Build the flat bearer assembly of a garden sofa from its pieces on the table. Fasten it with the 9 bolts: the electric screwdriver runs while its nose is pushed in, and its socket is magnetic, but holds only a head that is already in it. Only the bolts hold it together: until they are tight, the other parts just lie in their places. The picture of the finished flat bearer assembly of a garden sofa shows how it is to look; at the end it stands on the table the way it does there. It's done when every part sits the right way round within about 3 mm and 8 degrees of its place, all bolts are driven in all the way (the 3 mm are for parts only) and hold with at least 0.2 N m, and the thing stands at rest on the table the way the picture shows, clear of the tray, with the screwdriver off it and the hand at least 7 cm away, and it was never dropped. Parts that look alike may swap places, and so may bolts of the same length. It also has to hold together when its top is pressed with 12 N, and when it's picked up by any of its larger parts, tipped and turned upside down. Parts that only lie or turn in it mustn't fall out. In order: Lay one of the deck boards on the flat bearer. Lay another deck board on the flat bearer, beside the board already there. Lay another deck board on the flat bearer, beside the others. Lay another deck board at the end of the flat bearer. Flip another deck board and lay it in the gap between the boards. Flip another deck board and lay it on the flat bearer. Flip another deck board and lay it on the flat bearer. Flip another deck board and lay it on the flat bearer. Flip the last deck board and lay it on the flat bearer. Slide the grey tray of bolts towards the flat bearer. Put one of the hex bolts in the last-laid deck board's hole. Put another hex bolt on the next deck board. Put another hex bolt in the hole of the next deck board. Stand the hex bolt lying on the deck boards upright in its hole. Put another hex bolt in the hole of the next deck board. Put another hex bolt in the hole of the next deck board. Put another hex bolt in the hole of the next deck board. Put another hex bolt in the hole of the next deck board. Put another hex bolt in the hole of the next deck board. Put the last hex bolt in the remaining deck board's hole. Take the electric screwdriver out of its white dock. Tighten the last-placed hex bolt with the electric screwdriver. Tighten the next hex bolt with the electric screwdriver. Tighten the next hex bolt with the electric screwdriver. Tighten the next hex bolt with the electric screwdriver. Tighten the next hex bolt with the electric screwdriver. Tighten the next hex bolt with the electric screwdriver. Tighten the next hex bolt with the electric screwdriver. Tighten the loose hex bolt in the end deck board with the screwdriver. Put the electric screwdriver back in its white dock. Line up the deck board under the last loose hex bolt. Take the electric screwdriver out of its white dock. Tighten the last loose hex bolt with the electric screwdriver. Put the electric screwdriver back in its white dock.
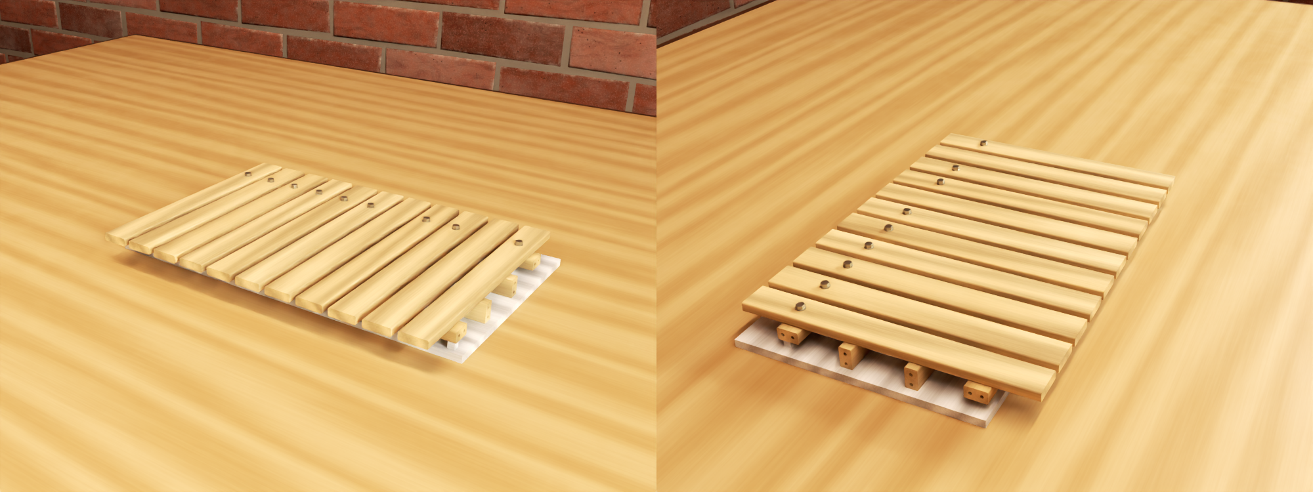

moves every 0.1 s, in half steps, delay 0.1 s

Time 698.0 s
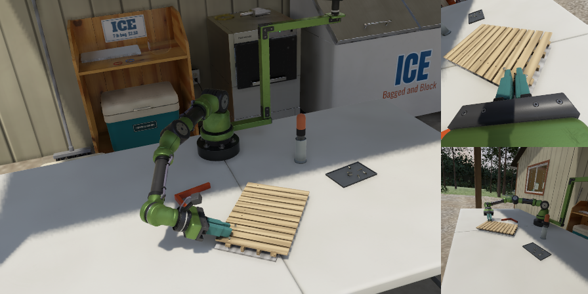C529 R488704491586548518521500402011e449656555

hold
hold
hold
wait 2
R500502500500500500497
hold
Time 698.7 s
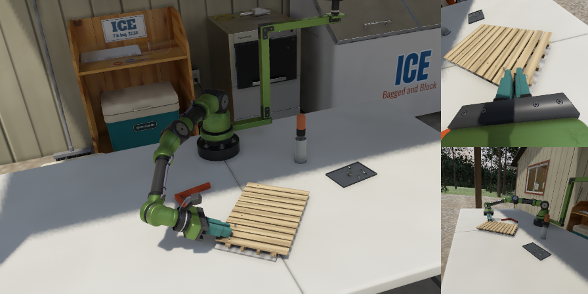C529 R488704491586548518521500402011e449657555

hold
R500502500500500502506
R500502500500500502497
hold
hold
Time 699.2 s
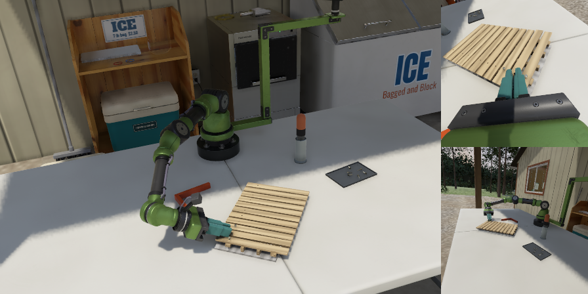C529 R488704491585549518521500402007e449656555

R500502500500500500506
hold
hold
hold
hold
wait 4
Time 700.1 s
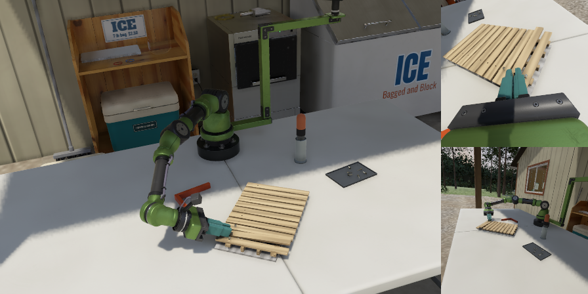C529 R488704491585549518521500402007e449656555

hold
hold
hold
hold
hold
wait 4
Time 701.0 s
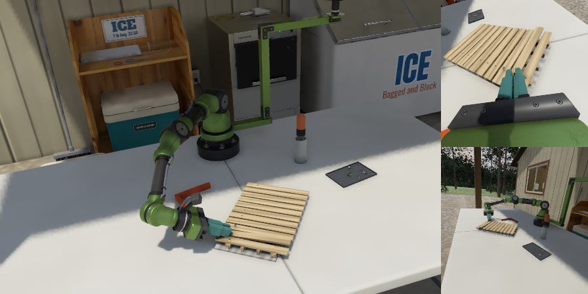C529 R488704491585549518521500402007e449656555

hold
hold
hold
hold
hold
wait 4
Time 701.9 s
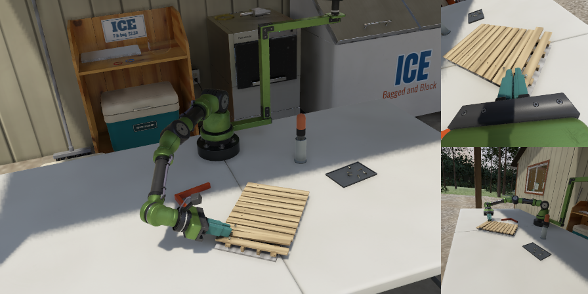C529 R488704491585549518521500402007e449656555

hold
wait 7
R500502500500500500492
R500498500
R500492500
R500484500499502506500
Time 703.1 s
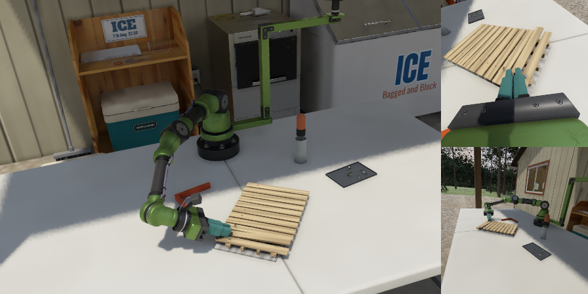C529 R488704491585549518521500402006e449656555

R502478500499508514500
R502478500497516526500
R500482500496522538500e482394536
R498490502497528552500
R496496504500534562500
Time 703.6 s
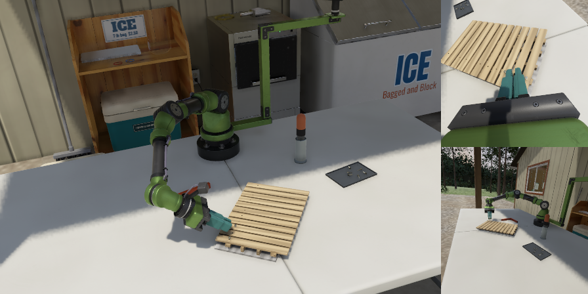C529 R488700491576564508510501400006e445638560

R493500505503538567500
R491500505507538567500
R491498507510534559500
R493496507513530552500e578472500
R493496505510524539500
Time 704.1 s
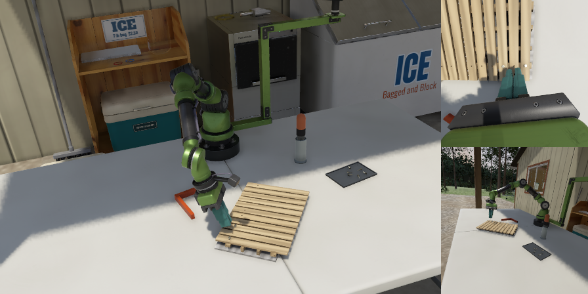C529 R486699492527596494476501403006e463613567

R496496504507516527500
R498498504505510515500
hold
hold
hold
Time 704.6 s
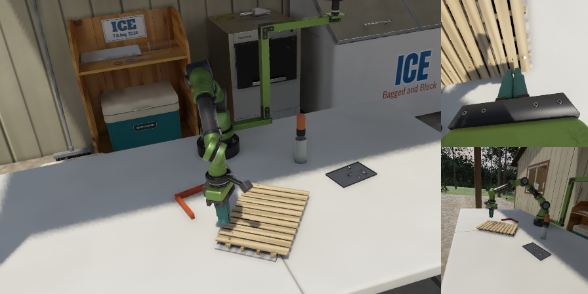C529 R485698494504600498463500407006e473611566

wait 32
R504502498503500506500
R511506495507500513500
R517512492510500521500
R521514490511500529500
R523512490511498531500
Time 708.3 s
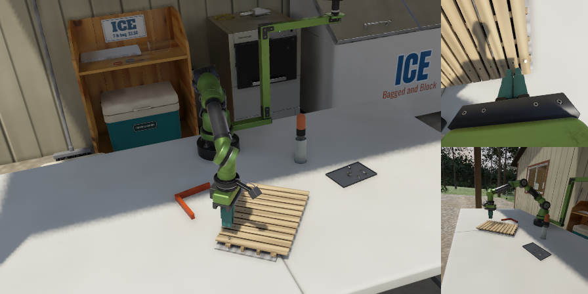C529 R489700492489599505463500407006e482617561

R523512492511500529500
R517512494508500523500
R510510497505500515500
R504508498
R500510500
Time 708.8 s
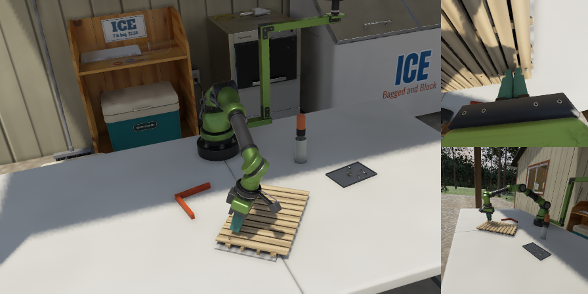C529 R493703491472595511463499407006e492626557

R498510500
R500510500
R500506500
R500504500
hold
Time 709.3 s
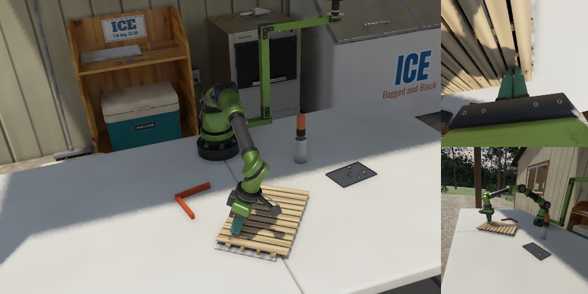C529 R493705491472595511463499407006e492627557

hold
hold
hold
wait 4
R500502500
R500500500
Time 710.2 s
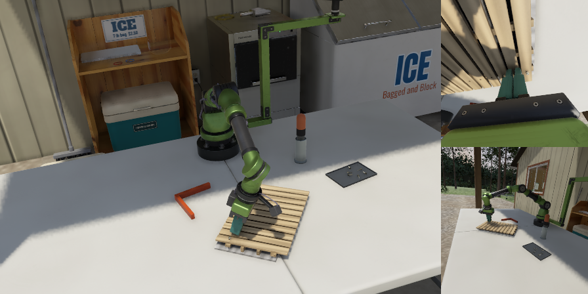C529 R493705491472595511463499407006e492627557

R500498500
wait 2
R500502500
R500504500
R500504500
R500504500
hold
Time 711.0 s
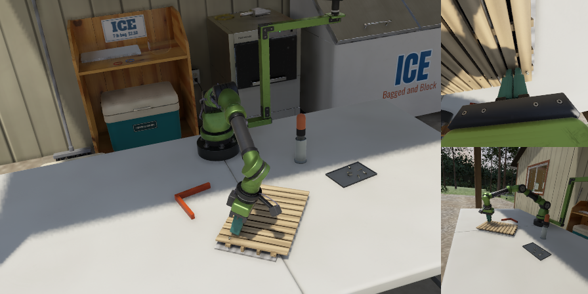C529 R493705491472595511463499407006e492627557

hold
hold
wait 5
R500502500
R500500500
R500496500
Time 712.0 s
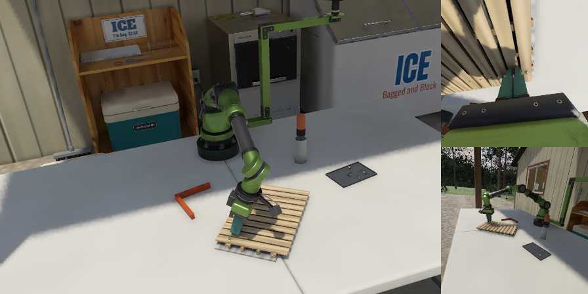C529 R493705491472595511463499407006e492627557

hold
R498498500
hold
R498502502
R500506502
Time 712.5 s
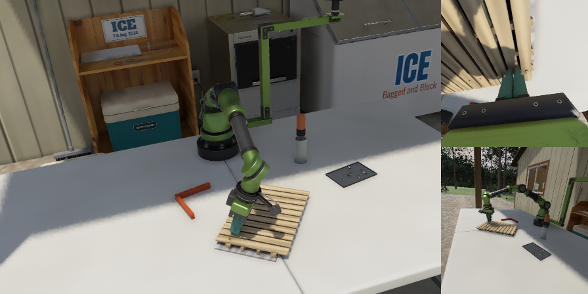C529 R492704491472595511463499407006e492627557

R500506500
hold
hold
hold
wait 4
R500502500
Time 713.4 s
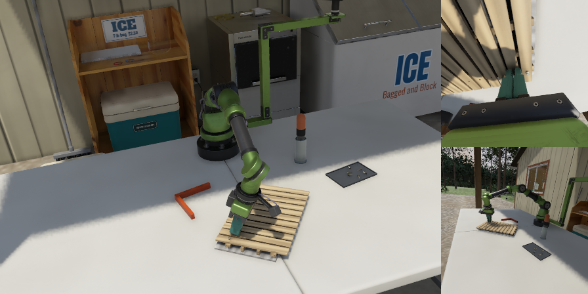C529 R492705491472595511463499407006e492627557

R500504500
hold
hold
hold
hold
hold
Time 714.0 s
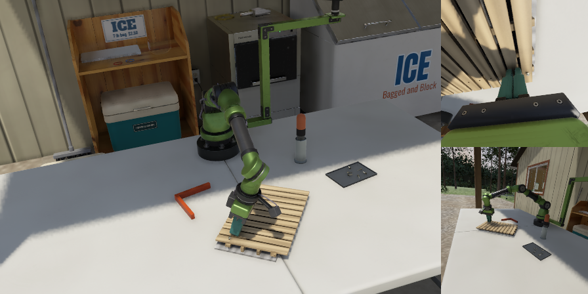C529 R492706491472595511463500407006e492627557

hold
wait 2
R500500500502500500514
R500500500502500500509
hold
hold
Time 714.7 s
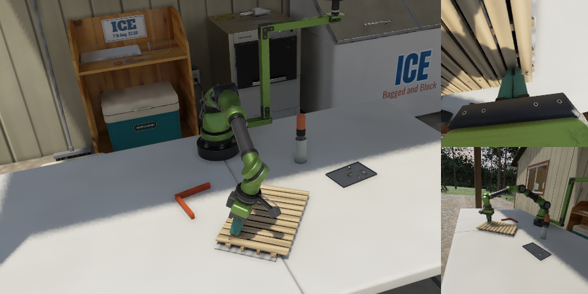C529 R492706491472595512463500407006e492628557

hold
hold
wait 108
R502494500
R504488502498498500511
R513480509498490498500
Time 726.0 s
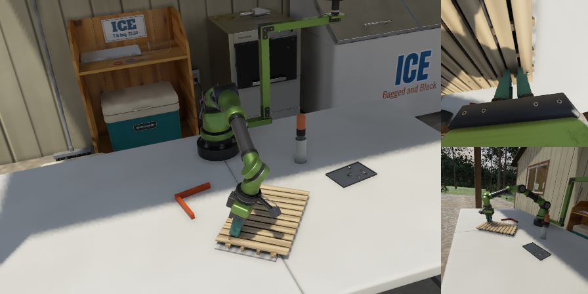C529 R492705491472595512463500407015e492628557

R526476517498482496500
R545476529499472492500
R560480540499460488500
R573486550499450486500e494442540
R583490555499446486500
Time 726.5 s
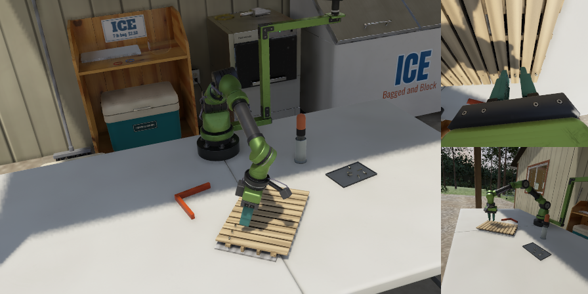C529 R504699498477597503489500401026e492613566

R587494559502444484500
R588498563504442484500
R586498565506442484500
R586498567505442486500e498482518
R586502567507444487500
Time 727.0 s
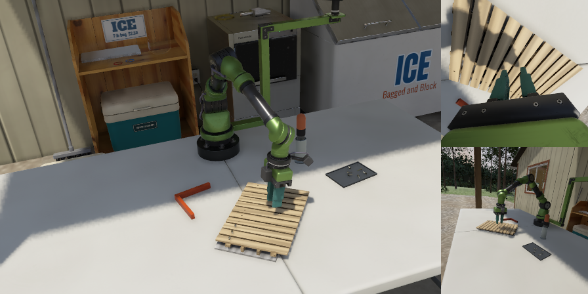C529 R527698516492600497543501409026e492604574

R586504565509444487500
R588506567513442487500
R589508571517442488500
R589510571524444484500
R585510573532444483500e520546462
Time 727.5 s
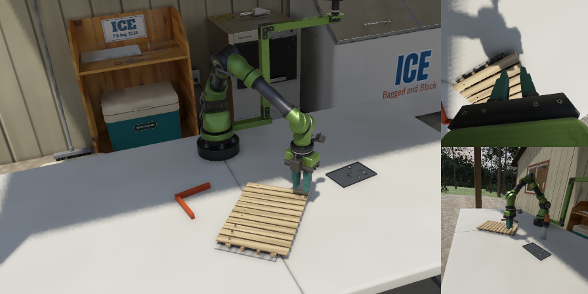C529 R549699533502600505581501441026e495605573

R583508573538446484500
R581508572544450486500
R581510574547458489500
R581514574551466491500
R583516573551474493500
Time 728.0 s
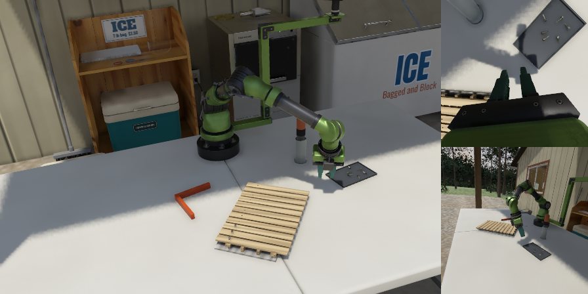C529 R572702553504590544599502486026e507622564

R584516567551484495500
R576512560547492497500
R563510553538496498500
R546506539528498499500
R530502525518500500500
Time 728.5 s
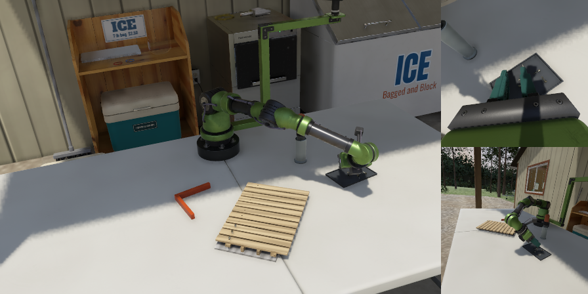C529 R594706572498560580600500502026e534658570

R515500512510502501500
R506500503
hold
hold
hold
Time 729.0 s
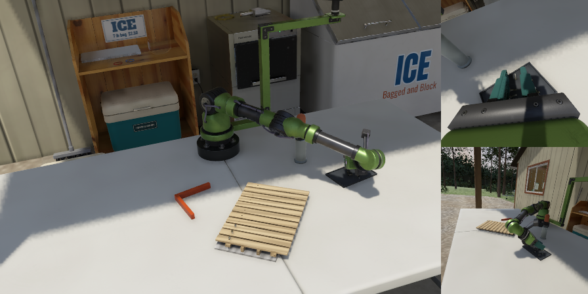C529 R597706574498555584600501501026e537664574

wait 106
R500500500496500500500
R500500500492498499500
R500500500490498499500
R500500500488498499500
R500500500488500501500
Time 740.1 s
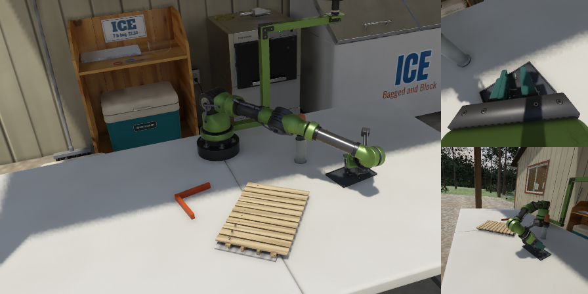C529 R597706574498560580600500503026e535656571

R500500500490500501500
R500500500494500499500
hold
hold
hold
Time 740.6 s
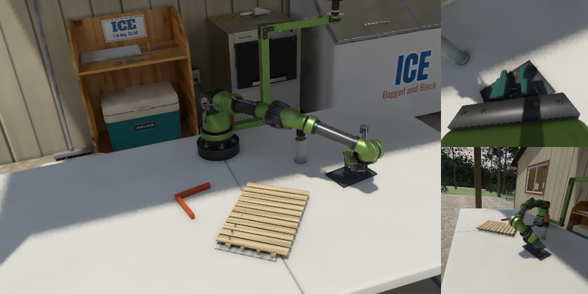C529 R597706574498564576600500503026e533653570

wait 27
R500500500500500500485
hold
R500502502
R500504504500498500500
R500506504
R499510506
R499510506
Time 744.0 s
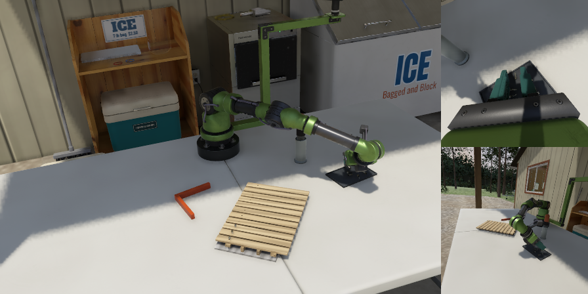C529 R597707575497564576600500504026e533653570

R500508504
R500508504
R498510502
R498512500
R500510500
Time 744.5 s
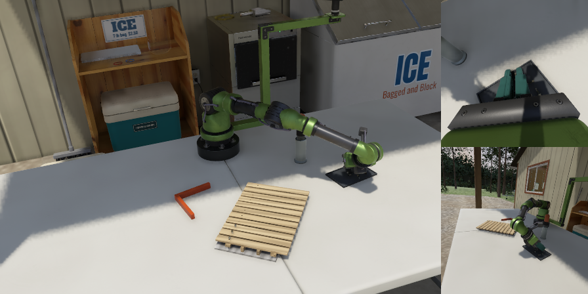C529 R597710576497564577600500504011e533653569

R502508502
hold
hold
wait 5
R498504500500498500497
hold
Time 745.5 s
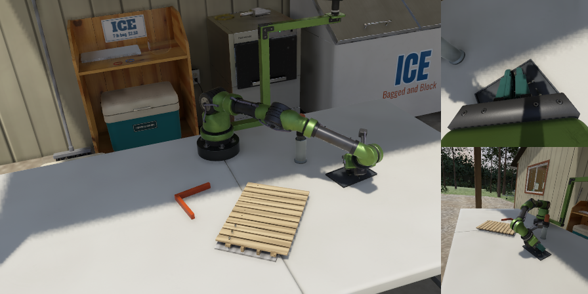C529 R597711576497564577600500504011e533654570

hold
R500504500498500502497
hold
R500504500500500500500
hold
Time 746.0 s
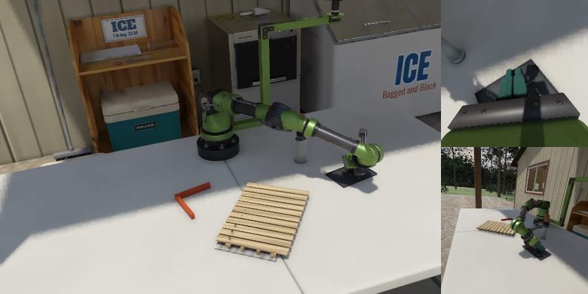C529 R597711576496564576600501504006e533654570

hold
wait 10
R500500500
R500496500
R498488498500504500500
R495478491500510500500e474476479
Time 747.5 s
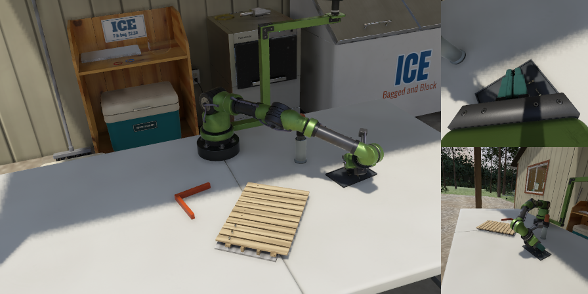C529 R597710576497564577600500503006e533653569

R488476481500520500500
R483478470500532500500
R478486462500540500500
R474498457500544500500
R476510463500538500500
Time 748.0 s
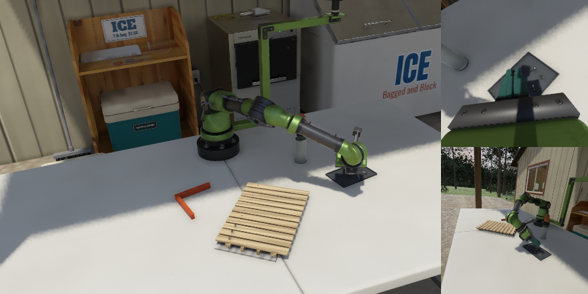C529 R592706568521564574596501473006e515642559

R484516474500526500500
R491516485500514500500
R495512493
R498510498
R500512498
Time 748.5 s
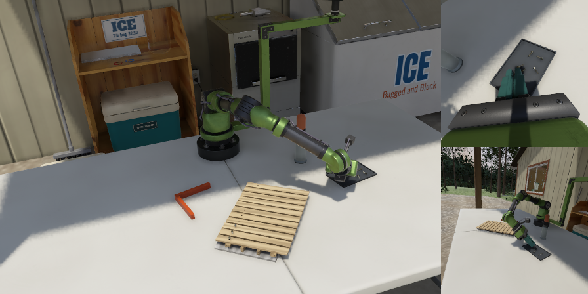C529 R589709564530564571592501460006e509641557

R500512500
R500508500
R500504500
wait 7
R500504500500500500506
hold
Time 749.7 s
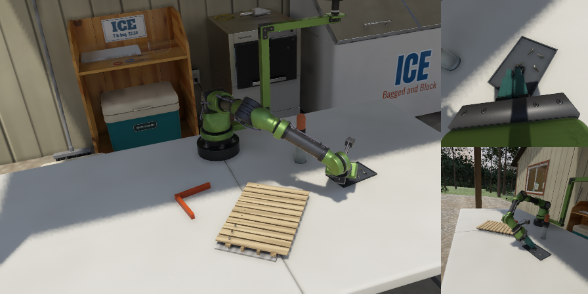C529 R589711564530564571592500461006e509642556

hold
hold
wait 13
R498500500
R498494500
R500486498502500498500e492500497
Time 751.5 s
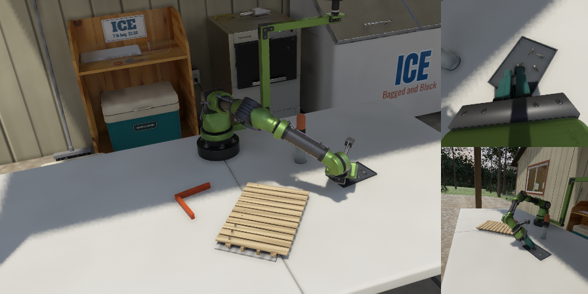C529 R589711564530564571592500461012e509642556

R500478496508500497514
R497480494515500495500
R497484494517500492500
R497488494517500492500
R496494496517498494500
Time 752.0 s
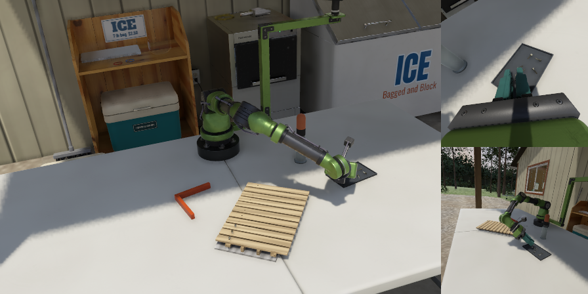C529 R588706562533553578592500461026e507646555

R498498496511500495500
hold
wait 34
R500500500500500500485
R500502500
R500502502
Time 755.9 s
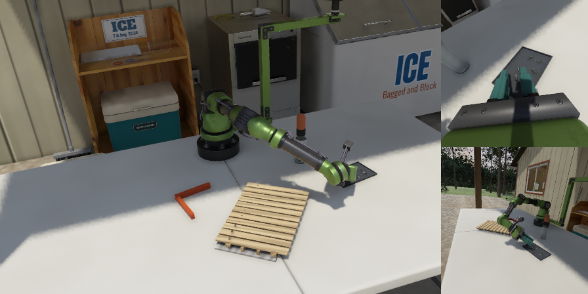C529 R588706562534549580592500461026e507649554

R500506504
R502508504
R502510504
R504508504
R504508504
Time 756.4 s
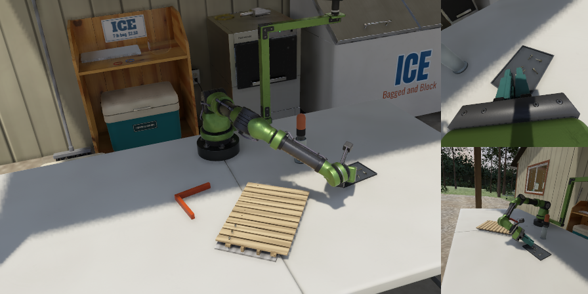C529 R589707563534549580592500461011e507649554

R502510504
R500512504
R500512502
R502510500
R502506500
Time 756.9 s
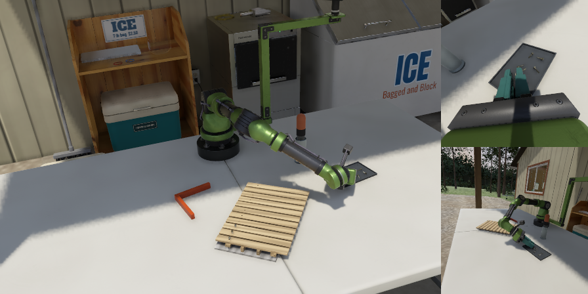C529 R589710564534549580592500461011e508651554

R500504500
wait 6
R498504500500500502497
hold
hold
R500504500500500500506
R500504500500500500497
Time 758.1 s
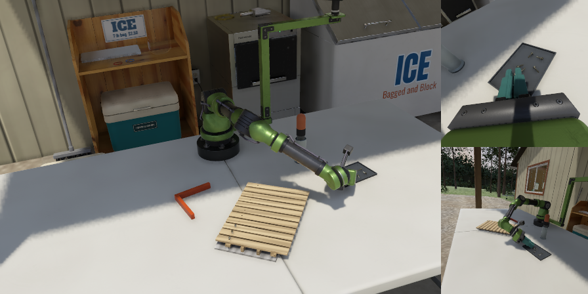C529 R589710563534548581592500461007e508651554

hold
hold
R500504500498500500506
hold
hold
R500504502500500502500
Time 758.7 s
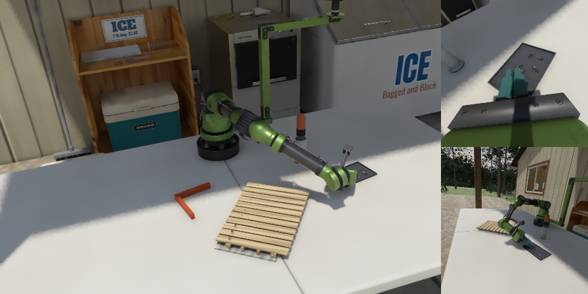C529 R589710563535548581592500461006e508651554

hold
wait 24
R500504500500500500492
R500498500
R498490500498500502500
R490480495496504502500
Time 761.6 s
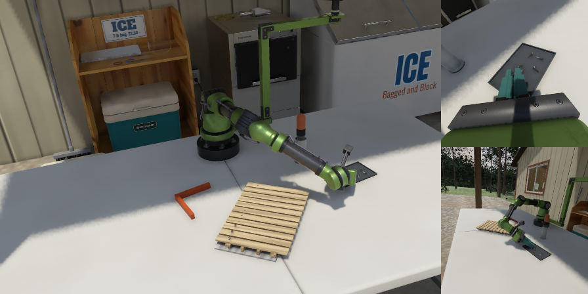C529 R589710564534548581592500461006e508651554

R479476488494510503500
R462472476491518507500
R445472464487526509500e422432496
R430474455483532512500
R420478452480536514500
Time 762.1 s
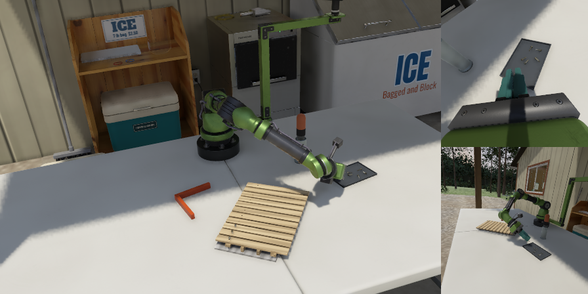C529 R579703557544558569584501446006e496638553

R417482447480538516500
R415484445482540518500e432422539
R413484445482540520500
R411488445484540522500
R411490445487538525500
